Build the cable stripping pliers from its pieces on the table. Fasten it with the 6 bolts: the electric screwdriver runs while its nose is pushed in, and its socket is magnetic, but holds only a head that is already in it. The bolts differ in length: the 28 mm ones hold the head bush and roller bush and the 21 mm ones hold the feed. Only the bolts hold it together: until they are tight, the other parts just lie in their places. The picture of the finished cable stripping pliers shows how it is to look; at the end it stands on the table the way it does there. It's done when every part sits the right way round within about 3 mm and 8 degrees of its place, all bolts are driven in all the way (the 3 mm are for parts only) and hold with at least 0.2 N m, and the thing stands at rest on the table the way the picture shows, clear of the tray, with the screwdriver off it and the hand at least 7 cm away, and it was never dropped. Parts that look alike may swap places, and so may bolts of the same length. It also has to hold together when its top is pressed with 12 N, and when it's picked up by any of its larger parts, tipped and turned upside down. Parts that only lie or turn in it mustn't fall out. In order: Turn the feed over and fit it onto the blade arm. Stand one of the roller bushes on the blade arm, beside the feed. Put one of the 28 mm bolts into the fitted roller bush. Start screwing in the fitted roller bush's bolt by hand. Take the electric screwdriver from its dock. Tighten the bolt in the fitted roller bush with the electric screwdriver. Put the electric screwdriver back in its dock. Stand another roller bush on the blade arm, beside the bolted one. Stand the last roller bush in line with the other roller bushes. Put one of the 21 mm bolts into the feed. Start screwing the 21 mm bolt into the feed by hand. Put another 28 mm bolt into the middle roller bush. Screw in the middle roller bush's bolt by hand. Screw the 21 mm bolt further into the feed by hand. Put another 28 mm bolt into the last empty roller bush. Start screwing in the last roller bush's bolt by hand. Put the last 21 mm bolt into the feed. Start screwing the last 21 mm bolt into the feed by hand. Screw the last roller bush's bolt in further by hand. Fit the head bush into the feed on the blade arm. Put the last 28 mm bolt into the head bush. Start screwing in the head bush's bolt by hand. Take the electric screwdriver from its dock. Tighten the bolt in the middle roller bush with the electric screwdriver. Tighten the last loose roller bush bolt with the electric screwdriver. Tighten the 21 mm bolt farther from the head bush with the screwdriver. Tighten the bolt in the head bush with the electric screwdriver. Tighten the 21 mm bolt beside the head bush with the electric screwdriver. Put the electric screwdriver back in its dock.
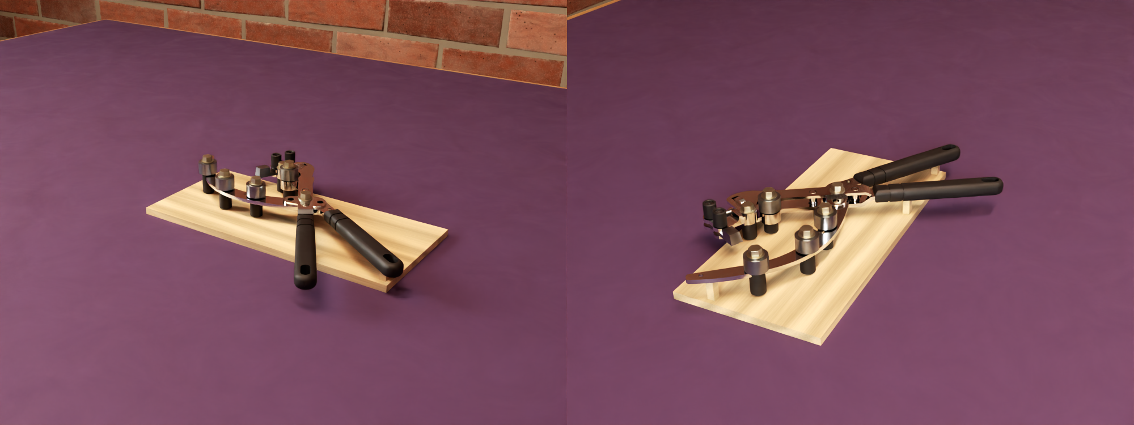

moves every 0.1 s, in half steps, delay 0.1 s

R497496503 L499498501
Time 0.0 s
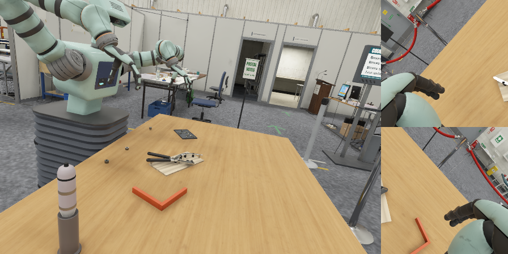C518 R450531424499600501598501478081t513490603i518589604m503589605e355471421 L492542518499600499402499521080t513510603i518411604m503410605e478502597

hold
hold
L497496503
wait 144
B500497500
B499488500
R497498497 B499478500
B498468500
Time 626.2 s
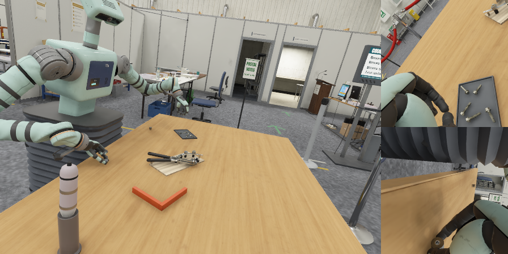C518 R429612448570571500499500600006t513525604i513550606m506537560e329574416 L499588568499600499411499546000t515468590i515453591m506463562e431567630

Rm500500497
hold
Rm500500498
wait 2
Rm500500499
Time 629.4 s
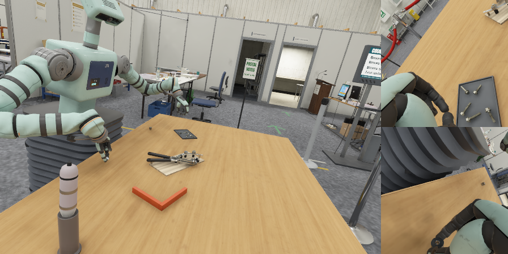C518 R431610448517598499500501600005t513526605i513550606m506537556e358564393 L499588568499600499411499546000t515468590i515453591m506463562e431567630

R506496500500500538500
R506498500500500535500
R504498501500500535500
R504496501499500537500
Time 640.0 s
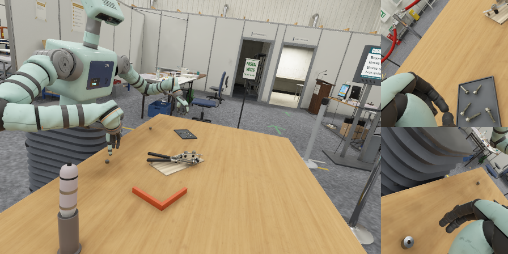C518 R437600447500600499499501600043t512514604i520569606m505570605e377557387 L499588568499600499411499546000t515468590i515453591m506463562e430567630

Rt500504500i500489500m500489500
Rt500503500i500494500m500495500
Ri500496500m500496500
Ri500497499m500498499
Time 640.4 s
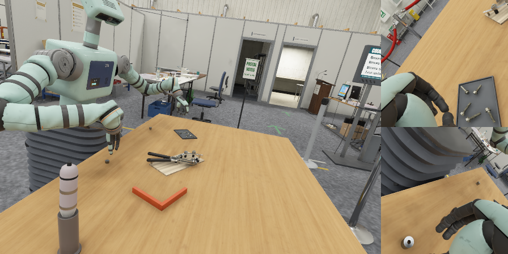C518 R437600447500600499499501600030t512518605i520560606m505561605e377557387 L499588568499600499411499546000t515468590i515453591m506463562e430567630

Rt501512497i499492498m500493498
R496498502t502521493i499489497m500488496
R494498500t500499501i500502501m500501501
R492498500t499491502
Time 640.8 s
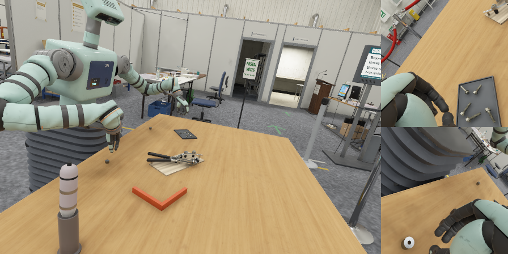C518 R437600448500600499499501600007t514532601i519552604m505552603e377556387 L499588568499600499411499546000t515468590i515453591m506463562e430567630

R490500499
R490500499t500494501
R492498500
R492498500
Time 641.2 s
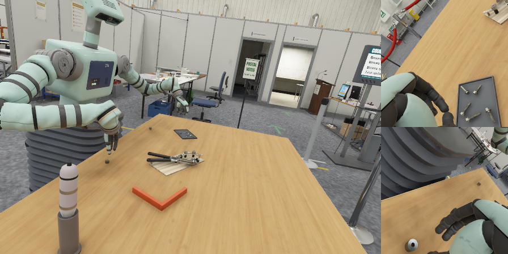C518 R435600447500600499499501600026t512520604i520558606m505559605e375556387 L499588568499600499411499546000t515468590i515453591m506463562e430567630

R489500500
R489500500
R490500502
R492500500
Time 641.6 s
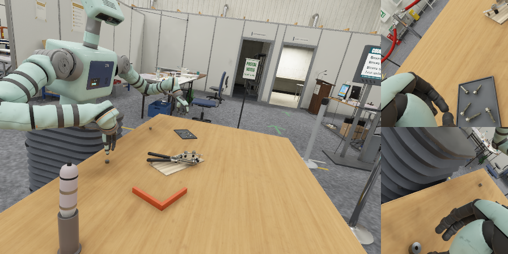C518 R433601447500600499499501600026t513520605i520559606m505559605e373556387 L499588568499600499411499546000t515468590i515453591m506463562e430567630

R492500500
R492506500
R494518500
R496528499
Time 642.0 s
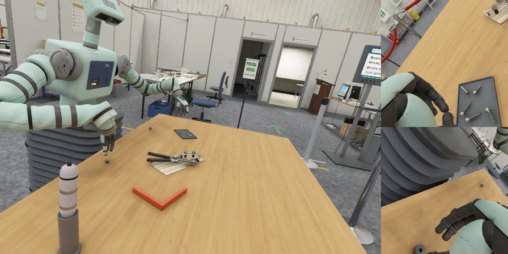C518 R432603447500600499499501600026t513520605i520559606m505559605e372557388 L499588568499600499411499546000t515468590i515453591m506463562e430567630

R497534500
R497534500
R497526500500500500500
R497516500
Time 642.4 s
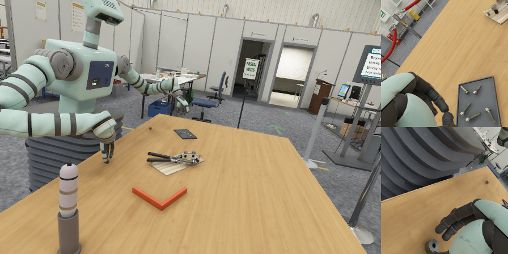C518 R431611447499600499499501600026t513520605i520559606m505559605e370561390 L499588568499600499411499546000t515468590i515453591m506463562e430567630

R497508500
R500502500
Re499510504
hold
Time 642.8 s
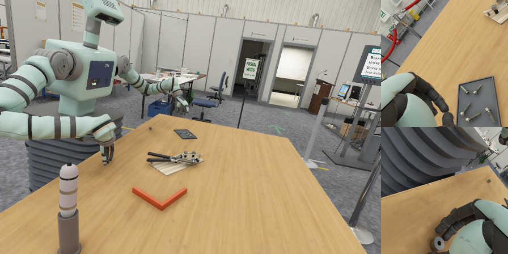C518 R432612447499600499499501600026t513520605i520559606m505559606e370563390 L499588568499600499411499546000t515468590i515453591m506463562e430567630

hold
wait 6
Rt500502500i500498500m500499500
Rt500507500i500494500m500495500
Ri500494500
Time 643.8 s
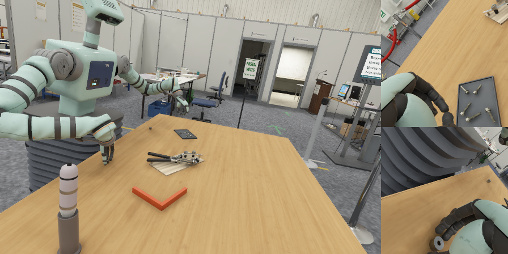C518 R432612447499600499499501600023t513522605i520557606m505558606e370563391 L499588568499600499411499546000t515468590i515453591m506463562e430567631

Ri500493500m500494500
Rt500505500i500493500m500494500
Rt500505500i500493500m500494500
Rt500500499i500498500m500494500
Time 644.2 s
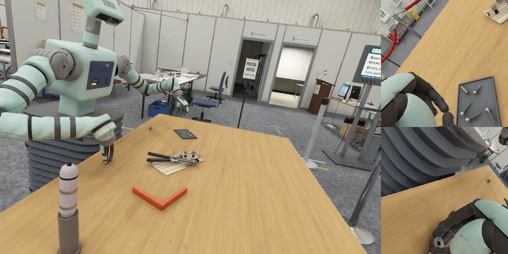C518 R431612447499600499499501600011t513527605i520550606m505551606e370563391 L499588568499600499411499546000t515468590i515453591m506463562e430567631

Rt500504499i499496499m500498499
Rt501508498i499495498m500497498
Rt501510497m500498498
Rt501510497i499495498m500497498
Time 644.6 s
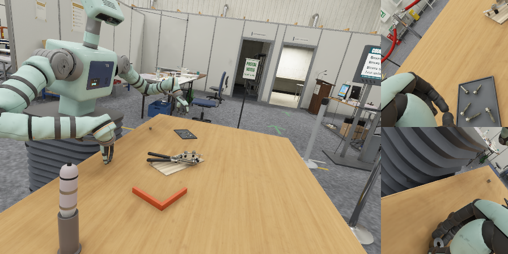C518 R432612447499600499499501600010t513527605i520548606m505550606e370563391 L499588568499600499411499546000t515468590i515453591m506463562e430567631

hold
Rt501508498
hold
hold
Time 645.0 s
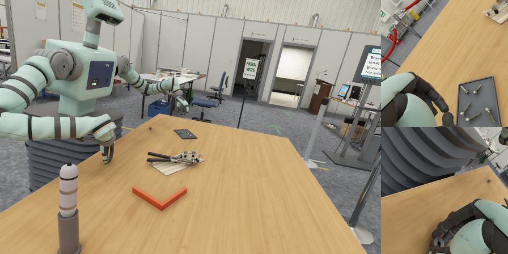C518 R432612447499600499499501600009t513528604i520549606m505550605e370563391 L499588568499600499411499546000t515468590i515453591m506463562e430567631

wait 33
Rm500497499
hold
hold
hold
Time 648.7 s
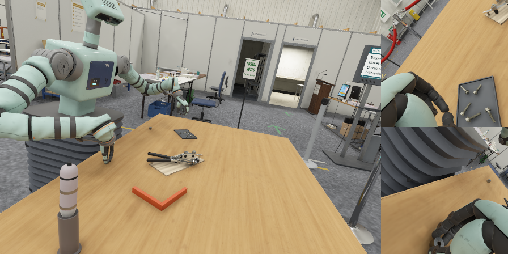C518 R432612447499600499499501600010t513527605i520549606m505550605e370563391 L499588568499600499411499546000t515468590i515453591m506463562e430567631

hold
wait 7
R497490500
R497480500
R499468501500502500500
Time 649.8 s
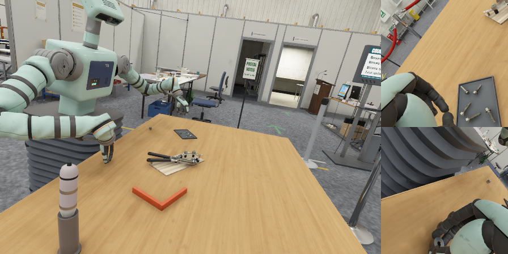C518 R431610447500600499499501600010t513527605i520549606m505550605e370562390 L499588568499600499411499546000t515468590i515453591m506463562e430567631

R501454501
R511442502500510500500
R526434508500520500500
R536442514500528500500
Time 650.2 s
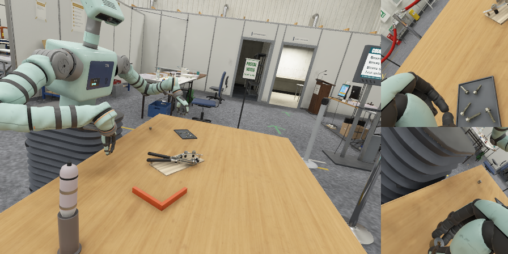C518 R435599448499600498508502600010t513527605i520549606m505550605e373555387 L499588568499600499411499546000t515468590i515453591m506463562e430567631

R543458518503534500500
R546474518501536499500
R549488518501536499500
R549494521501536499500e533526514
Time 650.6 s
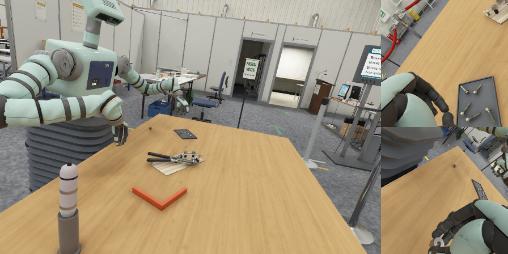C518 R445593452499600499534501594010t513528605i520549606m505550605e380555387 L499588568499600499411499546000t515468590i515453591m506463562e430567631

R549498521500536500500
R549500518500538500500
R549498518500538497500
R549498518500536497500
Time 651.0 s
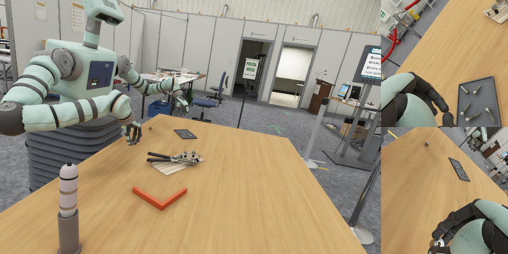C518 R456593456498600500559501581009t513528605i520549606m505550605e388560390 L499588568499600499411499546000t515468590i515453591m506463562e430567630

R550498517499536499500
R550498517499538499500e542526525
R549498518500538497500
R547498519501538499500
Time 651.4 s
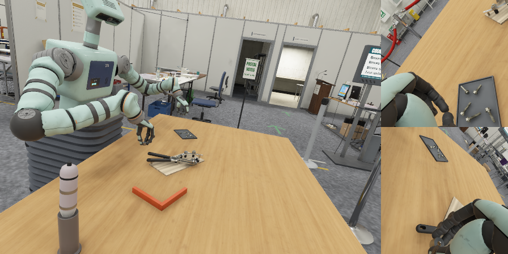C518 R466593459498600500577501564009t513528605i520549606m505550605e395563394 L499588568499600499411499546000t515468590i515453591m506463562e430567630

R549498521500536500500
R549498521499536499500
R549498521499538499500
R547498519499538499500
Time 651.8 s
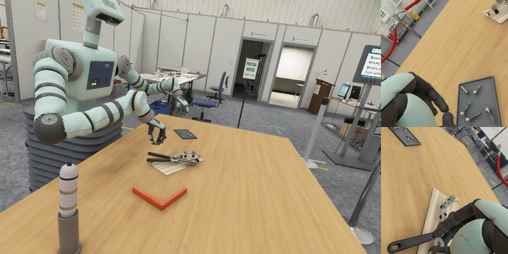C518 R479593464498600501593502536009t513528605i520549606m505550605e409568403 L499588568499600499411499546000t515468590i515453591m506463562e430567631

R546498518499536499500
R547498517499536499500m500496499
R547498517499538499500e544516552
R547500517500538497500
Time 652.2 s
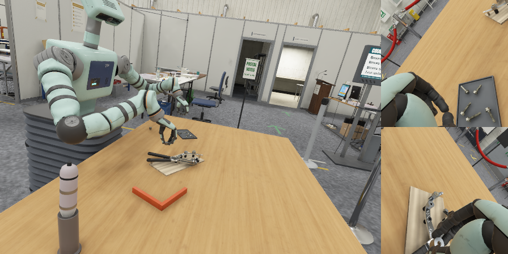C518 R490593468498600501600502508009t513528605i520548606m505550606e419570413 L499588568499600499411499546000t515468590i515453591m506463562e430567631

R549502515499536499500
R544510514499534499500
R539526514499530499500
R530536512499526499500
